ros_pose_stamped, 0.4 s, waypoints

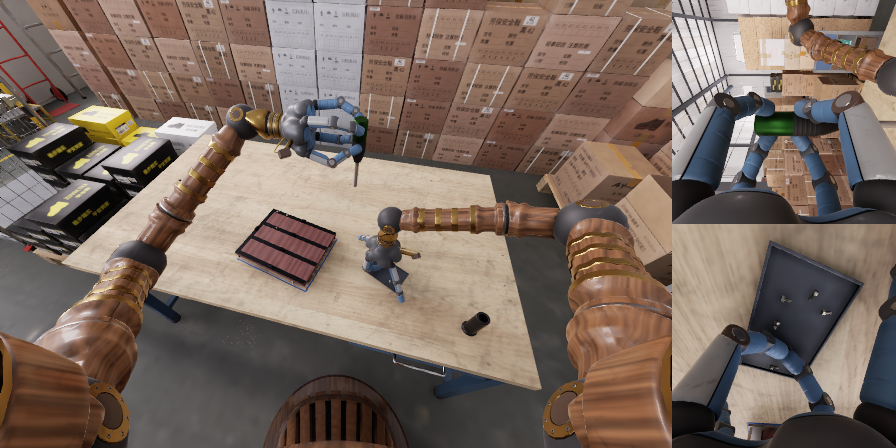R 583 -164 3, 0 0 -100, -43 90 0, 0, tips 0 -7 162, 146 0 158, 0 9 162, -146 0 157. L 641 -50 528, -18 -98 -1, -70 14 -70, 41, tips 0 32 177, 31 1 177, -1 -29 177, -29 -1 177. Base. Head 0 50. Camera 114 0 834, 64 0 -77, 0 -100 0
right_pose: {position: {x: 0.5835, y: -0.1638, z: 0.0029}, orientation: {x: 0.218, y: -0.976, z: 0.000, w: 0.000}}
right_gripper: {position: 0.0000}
right_thumb: {thumb_x: 0.0000, thumb_y: -0.0067, thumb_z: 0.1624}
right_index: {index_x: 0.1460, index_y: -0.0001, index_z: 0.1575}
right_middle: {middle_x: -0.0003, middle_y: 0.0087, middle_z: 0.1624}
right_ring: {ring_x: -0.1463, ring_y: -0.0002, ring_z: 0.1571}
left_pose: {position: {x: 0.6407, y: -0.0501, z: 0.5283}, orientation: {x: 0.216, y: -0.678, z: 0.621, w: 0.329}}
left_gripper: {position: 0.0407}
left_thumb: {thumb_x: 0.0000, thumb_y: 0.0317, thumb_z: 0.1767}
left_index: {index_x: 0.0309, index_y: 0.0013, index_z: 0.1770}
left_middle: {middle_x: -0.0013, middle_y: -0.0286, middle_z: 0.1770}
left_ring: {ring_x: -0.0293, ring_y: -0.0013, ring_z: 0.1770}
base: {forward: 0.0000, left: 0.0000, turn_left: 0.000}
head: {pan: 0.001, tilt: 0.874}

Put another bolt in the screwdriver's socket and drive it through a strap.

right_pose: {position: {x: 0.5827, y: -0.1643, z: -0.0001}, orientation: {x: 0.218, y: -0.976, z: 0.001, w: 0.001}}
right_thumb: {thumb_x: 0.0000, thumb_y: -0.0069, thumb_z: 0.1614}
right_index: {index_x: 0.1399, index_y: -0.0001, index_z: 0.1626}
right_middle: {middle_x: -0.0003, middle_y: 0.0064, middle_z: 0.1606}
right_ring: {ring_x: -0.1380, ring_y: -0.0003, ring_z: 0.1638}
left_pose: {position: {x: 0.6411, y: -0.0511, z: 0.5289}, orientation: {x: 0.214, y: -0.680, z: 0.619, w: 0.330}}
left_gripper: {position: 0.0268}
left_thumb: {thumb_x: -0.0030, thumb_y: 0.0107, thumb_z: 0.1649}
left_index: {index_x: -0.0012, index_y: -0.0177, index_z: 0.1566}
left_middle: {middle_x: 0.0178, middle_y: 0.0030, middle_z: 0.1569}
left_ring: {ring_x: 0.0026, ring_y: 0.0177, ring_z: 0.1560}
head: {pan: -0.002, tilt: 0.875}
